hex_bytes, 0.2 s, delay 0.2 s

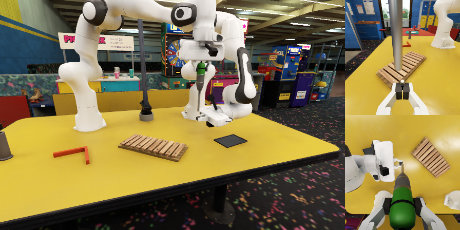R 126 32 778, -1 100 1, -95 -1 -30, 36. L 133 266 784, -95 11 -30, -30 0 95, 2. Camera 401, 0 30 95, 100 -1 0

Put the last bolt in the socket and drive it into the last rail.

801800800800800800FFA8007FF800800800800FFF
